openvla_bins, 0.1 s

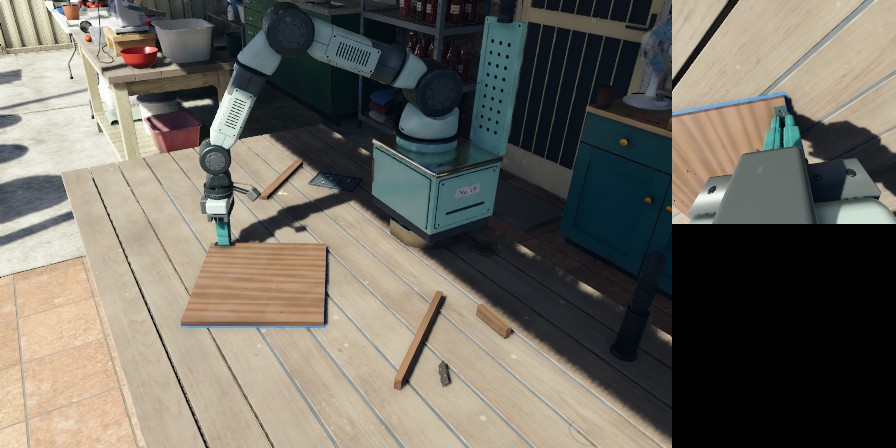R -279 36 1350, 0 87 49, 0 -49 87, 7. Camera 729, 0 -87 -49

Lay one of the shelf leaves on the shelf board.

128 128 128 128 128 128 59
